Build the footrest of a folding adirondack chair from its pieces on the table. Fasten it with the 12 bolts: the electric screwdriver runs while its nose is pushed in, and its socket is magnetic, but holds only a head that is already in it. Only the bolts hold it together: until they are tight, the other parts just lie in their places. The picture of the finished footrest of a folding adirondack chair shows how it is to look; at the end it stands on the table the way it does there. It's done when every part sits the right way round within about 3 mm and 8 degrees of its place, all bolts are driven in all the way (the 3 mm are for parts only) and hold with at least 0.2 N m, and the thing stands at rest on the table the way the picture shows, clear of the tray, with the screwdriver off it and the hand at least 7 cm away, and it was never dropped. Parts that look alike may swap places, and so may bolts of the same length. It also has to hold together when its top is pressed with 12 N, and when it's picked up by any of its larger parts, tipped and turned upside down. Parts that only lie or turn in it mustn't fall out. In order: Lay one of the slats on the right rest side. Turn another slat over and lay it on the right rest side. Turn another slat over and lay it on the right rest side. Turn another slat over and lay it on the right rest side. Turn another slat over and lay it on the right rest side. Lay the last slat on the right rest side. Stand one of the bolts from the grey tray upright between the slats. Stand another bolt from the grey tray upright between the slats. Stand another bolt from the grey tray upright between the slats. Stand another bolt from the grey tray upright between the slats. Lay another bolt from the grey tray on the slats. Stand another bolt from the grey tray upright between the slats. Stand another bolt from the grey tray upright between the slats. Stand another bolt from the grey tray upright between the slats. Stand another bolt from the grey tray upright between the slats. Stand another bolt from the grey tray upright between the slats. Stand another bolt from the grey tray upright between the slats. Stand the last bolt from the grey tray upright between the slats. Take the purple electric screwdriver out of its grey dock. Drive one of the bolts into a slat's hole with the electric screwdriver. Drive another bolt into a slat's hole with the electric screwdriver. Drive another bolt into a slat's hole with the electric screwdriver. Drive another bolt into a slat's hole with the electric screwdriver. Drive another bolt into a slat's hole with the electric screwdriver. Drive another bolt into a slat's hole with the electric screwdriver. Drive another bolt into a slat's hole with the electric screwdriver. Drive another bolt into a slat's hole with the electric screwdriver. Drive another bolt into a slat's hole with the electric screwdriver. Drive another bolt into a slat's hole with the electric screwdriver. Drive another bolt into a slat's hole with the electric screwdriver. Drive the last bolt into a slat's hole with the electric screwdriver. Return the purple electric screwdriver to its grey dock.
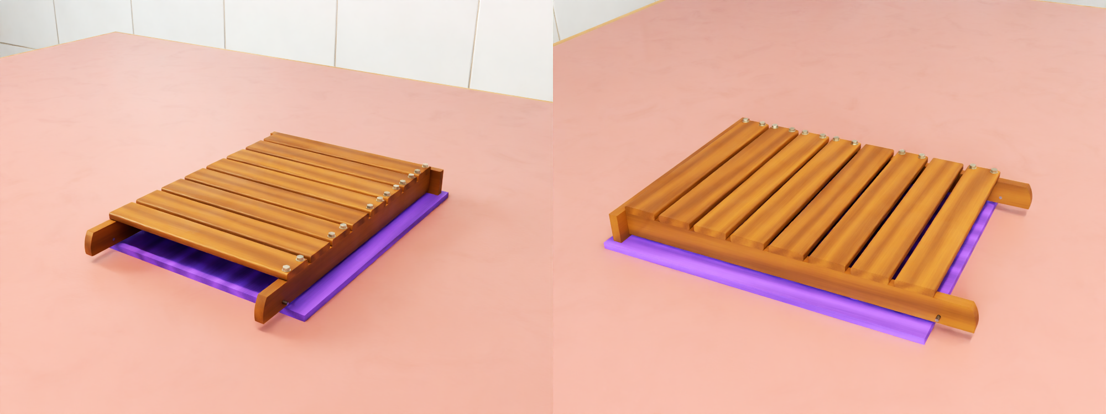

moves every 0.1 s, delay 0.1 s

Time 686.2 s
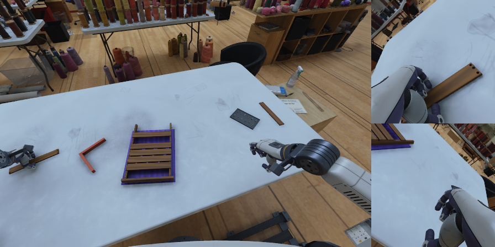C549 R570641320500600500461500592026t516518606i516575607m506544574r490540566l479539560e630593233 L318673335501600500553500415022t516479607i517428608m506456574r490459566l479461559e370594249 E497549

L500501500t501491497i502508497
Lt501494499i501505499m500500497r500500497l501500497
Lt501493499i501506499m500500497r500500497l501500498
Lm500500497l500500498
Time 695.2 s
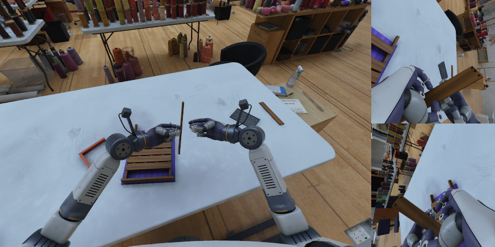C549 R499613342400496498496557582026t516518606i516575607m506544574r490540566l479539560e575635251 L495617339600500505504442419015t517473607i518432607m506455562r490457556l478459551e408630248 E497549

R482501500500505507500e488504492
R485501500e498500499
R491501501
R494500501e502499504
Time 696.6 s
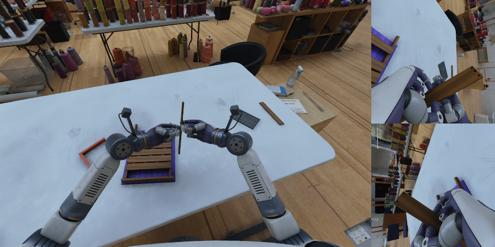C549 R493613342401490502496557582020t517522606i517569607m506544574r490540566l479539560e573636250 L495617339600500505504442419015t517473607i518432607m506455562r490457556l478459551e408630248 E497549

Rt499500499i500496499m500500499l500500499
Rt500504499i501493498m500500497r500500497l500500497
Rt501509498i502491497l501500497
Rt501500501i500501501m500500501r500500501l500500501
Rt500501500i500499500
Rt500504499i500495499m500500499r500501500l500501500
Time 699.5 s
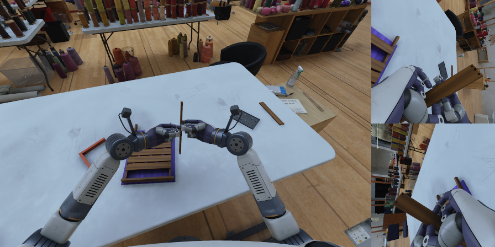C549 R493613342401490502496557582015t517526607i518566608m506545563r490543556l478542551e573636250 L495617339600500505504442419021t517478607i517428607m506456567r490460559l479461553e408630248 E497549

L488500499m500500505r500500503l500500502
L478500498r500500502l501500502
L474500498r500500502
L477500498r500500502
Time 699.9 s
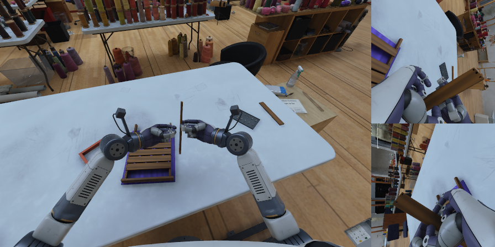C549 R493613342401490502496557582015t517526607i518566608m506545563r490543556l478542551e573636250 L490617339600500505504442419027t516482606i516424607m506457574r490460563l479461557e405629247 E497549

L483501499r500500502l500500502
L489500500r500500502
L494500500
L496500500l500500501
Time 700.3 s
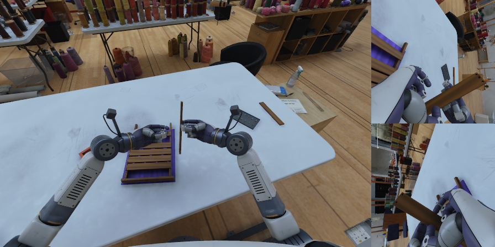C549 R493613342401490502496557582015t517526607i518566608m506545563r490543556l478542551e573636250 L484616338600500505504442419027t516482606i516424607m506457574r490460565l479461559e399626245 E497549

hold
L499500500
hold
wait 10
Ri501489495
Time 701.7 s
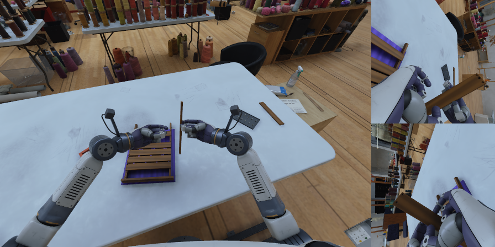C549 R493613342401490502496557582015t517526607i518566608m506545563r490543556l478542551e573636250 L483617338600500505504442419027t516482606i516424607m506457574r490460566l479461560e399626244 E497549

hold
hold
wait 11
Rt499508496
hold
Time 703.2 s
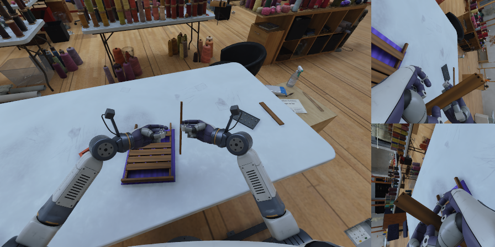C549 R493613342401490502496557582015t517526607i517566608m506545563r490543556l478542551e573636250 L483617338600500505504442419027t516482606i516424607m506457574r490460566l479461560e399626244 E497549

L499500500
R500503500501499497500 L496498500502500502500
R501506499502498494500t500508497 L490496499505501506500
R502510498503496488500 L483494498509502512500
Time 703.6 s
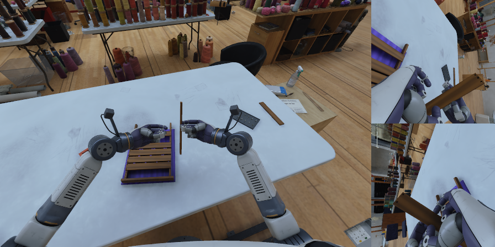C549 R493614342400493501497556583015t517526607i517567608m506545563r490543556l478542551e574636251 L481616338600503504505444417027t516482606i516424607m506457574r490460566l479461560e397625244 E497549

R502513497505495483500 L477492497512503516500
R502515497507494480500 L473489497514503518500
R502517496507493479500 L471488497515503519500
R503518496507493478500 L471489496515503520500
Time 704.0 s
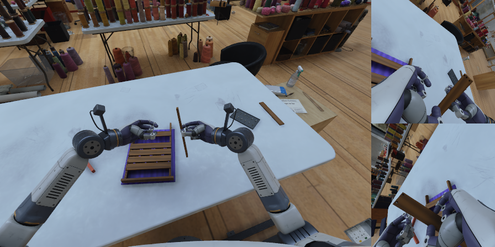C549 R494620341401515495503550586015t517526607i517566608m506545563r490543556l478542551e578634254 L473614337597522503512460409027t516482606i516424607m506457574r490460566l479461560e390620244 E497549

R502518496507493478500 L472489496515503521500
R501518496507493478500 L473489496515503520500
R500519496507493478500 L472487496516504520500
R500519496507493478500 L472488495516504520500
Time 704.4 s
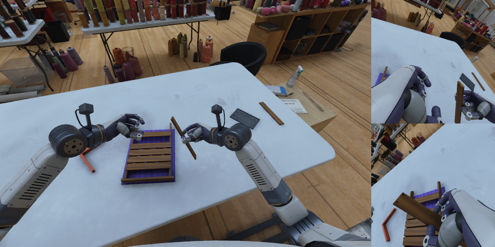C549 R495629339413548488508538592015t517526607i517566608m506545563r490543556l478542551e583631261 L460610335586550507516487402027t516482606i516424607m506457574r490460566l479461560e378608241 E497549

R500519495507493478500 L472489495515503520500
R500518494507493478500t499508497 L473490495515503520500
R501518494507493478500 L474490494515503520500e479467485
R500518495507493478500 L473490494515503520500
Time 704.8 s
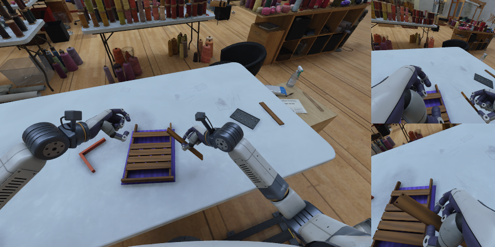C549 R495637337429569486509528596015t516526607i517566608m506545563r490543556l478542551e583629265 L450607334572568515513509401027t516482606i516424607m506457574r490460566l479461560e371600238 E497549

R500519495507493478500 L472490495515503520500
R499519495507493478500 L472491495515503520500
R499520494507493478500 L473491495516503520500
R499519494507493478500 L474491495515503520500
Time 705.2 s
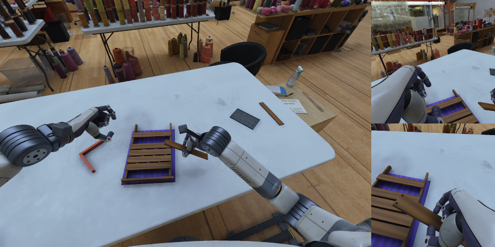C549 R497645335454588489507516598015t516526607i517566608m506545563r490543556l478542551e582627270 L438604332552580528503531405027t516482606i516424607m506457574r490460566l479461560e364586231 E497549

R498519493507493478500 L474491495515503520500
R499518495507493480500 L474491495515503519500
R499518495506494482500 L475493495514503518500
R499515496505495485500 L478494496511502516500
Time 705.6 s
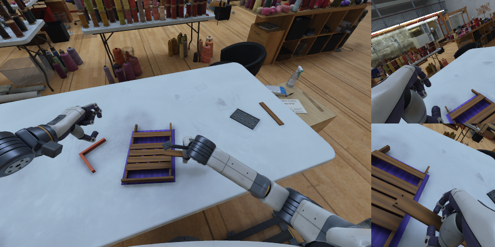C549 R497654333482598495500506600015t516526607i517566608m506545563r490543556l478542551e579627274 L427600331532584544488549414027t516482606i516424607m506457574r490460566l479461560e362578222 E497549

R499512497504496488500 L483496496509502512500
R500508498503497492500 L488498497506501508500
R500506498502498494500 L493499498504501505500
R500503499 L496498499503501504500
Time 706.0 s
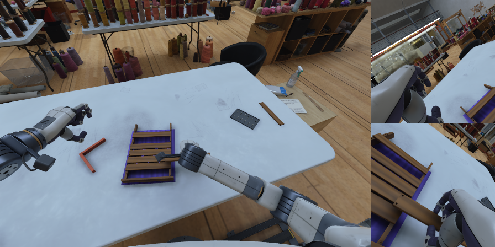C549 R498658332497600499496501600015t516526607i517566608m506545563r490543556l478542551e576627276 L420599330520583553478556420027t516482606i516424607m506457574r490460566l479461560e363579214 E497549

R500502500500500498500
hold
hold
hold
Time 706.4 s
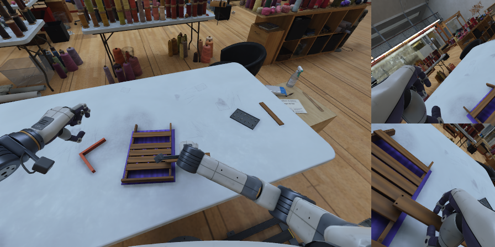C549 R498659332500600499495501600015t516526607i517566608m506545563r490543556l478542551e575627276 L419598330518582554476557421027t516482606i516424607m506457574r490460566l479461560e363579213 E497549

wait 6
B499503500
B496513500
B492527501
B489541501
B486551501
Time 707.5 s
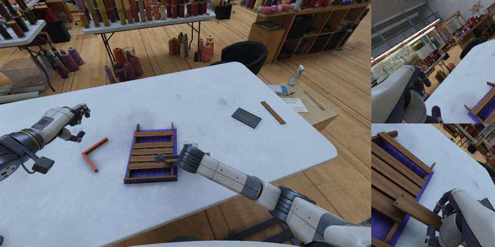C550 R497659331499600499495501600015t516526607i517566608m506545563r490543556l478542551e573627275 L419598330517582554476557421027t516482606i516424607m506457574r490460566l479461560e362579212 E497549

B484558502
Rt501508497 B483559502
B484557501
B486550501
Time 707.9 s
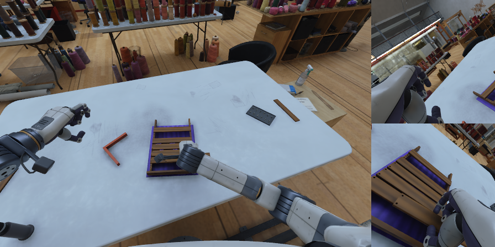C549 R498659332500600499495501600015t516526607i517566608m506545563r490543556l478542551e575627276 L420598330518582554476557421027t516482606i516424607m506457574r490460566l479461560e364579213 E497549

B489541501
B493528501
B496514500
hold
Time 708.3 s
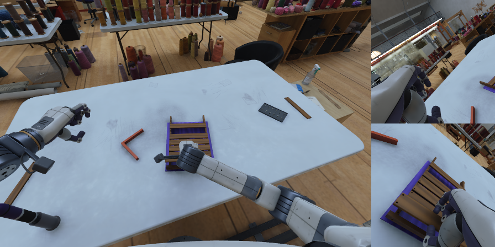C549 R498659332500600500495500600015t517526607i517566608m506545563r490543556l478542551e576627276 L420598330519582554476557422027t516482606i516424607m506457574r490460566l479461560e365579213 E497549

hold
hold
hold
hold
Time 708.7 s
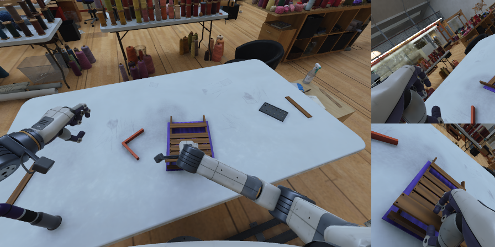C549 R497659332500600499495501600015t517526607i517566608m506545563r490543556l478542551e574627276 L419598330518582554476557421027t516482606i516424607m506457574r490460566l479461560e363579213 E497549

hold
Rt499508496
hold
hold
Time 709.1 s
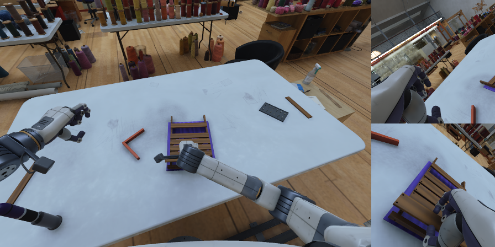C549 R498659332500600499495501600015t517526607i517566608m506545563r490543556l478542551e575627276 L419598330518582554476557421027t516482606i516424607m506457574r490460566l479461560e363579213 E497549

hold
hold
hold
hold
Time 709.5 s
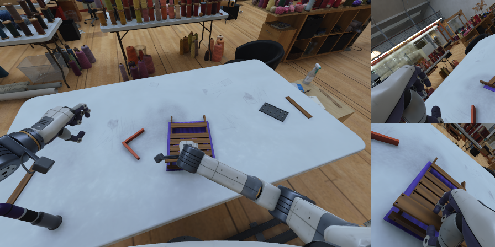C549 R498659332500600499495501600015t516526607i517566608m506545563r490543556l478542551e575627276 L419598330518582554476557421027t516482606i516424607m506457574r490460566l479461560e364579213 E497549

hold
hold
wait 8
R504502501500500502500
R510505502500499506500
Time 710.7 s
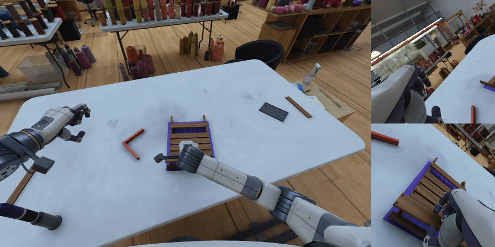C549 R498659332500600499495501600015t516526607i517566608m506545563r490543556l478542551e576627276 L419598330518582554476557421027t516482606i516424607m506457574r490460566l479461560e363579213 E497549

R514508502500499507500
R512509502500499506500
R507509502
R503510501
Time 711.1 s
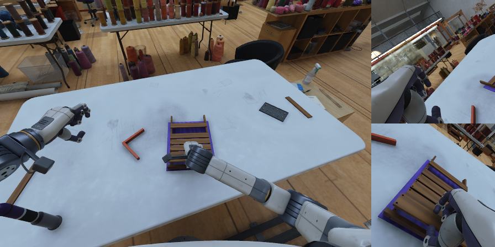C549 R502662333492600499494500600015t516526607i517566608m506545563r490543556l478542551e582627272 L419598330518582554476557422027t516482606i516424607m506457574r490460566l479461560e363579213 E497549

R500508500
R499505500
R500502500
hold
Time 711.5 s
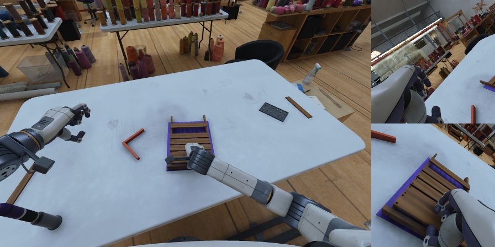C549 R502664333492600499494500600015t516526607i517566608m506545563r490543556l478542551e582627271 L419598330518582554476557421027t516482606i516424607m506457574r490460566l479461560e364579213 E497549

hold
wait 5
Rt500507497i502490495
Rt500505498i502492497
Rt499503498i501494497
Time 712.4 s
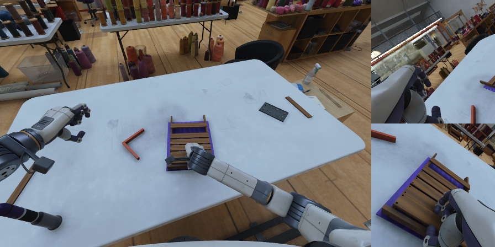C549 R502665333492600499494500600015t516526607i517566608m506545563r490543556l478542551e582627271 L419598330518582554476557421027t516482606i516424607m506457574r490460566l479461560e363579213 E497549

Rt500502499
Rt499501499i500496498m500500501r500500501
Rt500501499i501498499r500500501
Rt500499500i501501500m500500499r500500499
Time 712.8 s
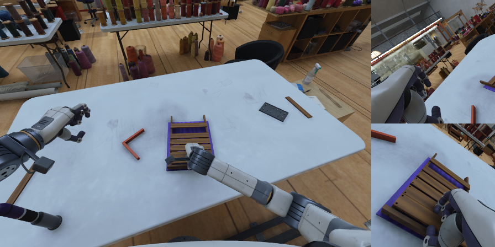C549 R502664333492600499494500600015t516526607i517566608m506545563r490543556l478542551e582627271 L419598330518582554476557421027t516482606i516424607m506457574r490460566l479461560e363579213 E497549

Rt500497500i500503500m500500499r500500499
Rt499495501i499505500
Rt500496500i499505500m500499504r500499503l500499503
Rm500499506r500499504
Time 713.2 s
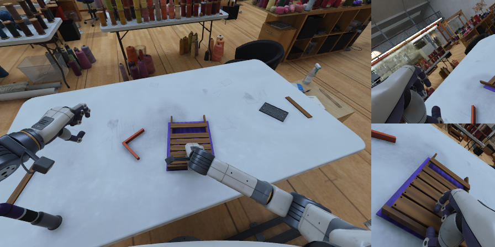C549 R502664333492600499494500600021t516522607i517571608m506545563r490543556l478542551e582627271 L419598330518582554476557421027t516482606i516424607m506457574r490460566l479461560e363579213 E497549

Rm500500506r500497507l501497506
Rm500500506r500498507l501498506
Rm500500506
hold
